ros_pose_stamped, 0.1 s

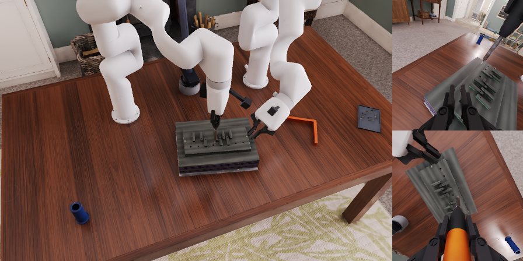R 443 -57 1047, 1 2 -100, 79 -61 -1, 29. L 463 96 909, 31 -86 -40, -86 -43 27, 10. Camera 1114 -387 1861, -60 23 -77, 35 94 1
right_pose: {position: {x: 0.4428, y: -0.0575, z: 1.0468}, orientation: {x: -0.898, y: -0.440, z: -0.006, w: 0.007}}
right_gripper: {position: 0.0294}
left_pose: {position: {x: 0.4634, y: 0.0958, z: 0.9089}, orientation: {x: 0.747, y: -0.375, z: 0.396, w: 0.380}}
left_gripper: {position: 0.0100}

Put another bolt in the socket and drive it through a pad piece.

right_pose: {position: {x: 0.4061, y: -0.0863, z: 1.0390}, orientation: {x: -0.898, y: -0.441, z: -0.004, w: 0.005}}
right_gripper: {position: 0.0000}
left_pose: {position: {x: 0.4654, y: 0.1503, z: 0.9055}, orientation: {x: 0.802, y: -0.312, z: 0.327, w: 0.391}}
